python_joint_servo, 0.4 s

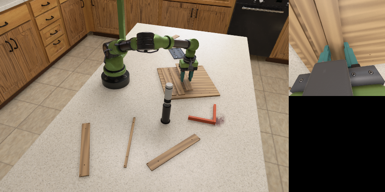R joints 38 60 74 105 -86 81 -80, 411 87 47, 0 0 -100, 91 41 0, 37. Camera 465 -931 772, -22 72 -66, 95 30 1
arm.servo_j([0.666, 1.042, 1.288, 1.828, -1.501, 1.422, -1.400])
arm.gripper.move(0.037)

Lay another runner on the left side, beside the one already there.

arm.servo_j([0.657, 1.065, 1.254, 1.812, -1.515, 1.401, -1.411])
arm.gripper.move(0.034)
